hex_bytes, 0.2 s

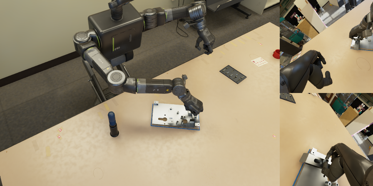R 291 1015 707, 0 100 0, 96 0 -29, 2, tips 18 34 106, 19 57 108, 6 45 65, -10 42 58, -22 41 52. L 353 819 984, -1 100 0, -68 -1 73, 14, tips 17 -26 106, 17 -68 108, 7 -43 74, -10 -40 66, -22 -39 59. Base. Camera 1057, 0 77 64, 100 0 0

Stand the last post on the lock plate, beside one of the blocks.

80A7F774E8157FC7C7FEF800800800800800800800800800800800800800800800800800800800800800D9D800800800800800800800800800800800800800800800800800800
